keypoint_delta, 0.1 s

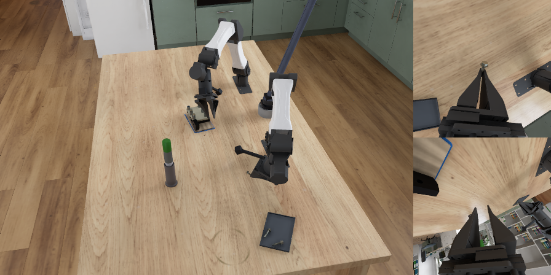R -14 955 1421, 6 77 -63, 95 -25 -21, 22. L 133 998 1090, -24 93 29, 47 -16 87, 4. Camera 1064, -2 60 80, 100 4 0

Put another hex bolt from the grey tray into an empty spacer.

R501503477519486481519482490 L494500529491493509492492519
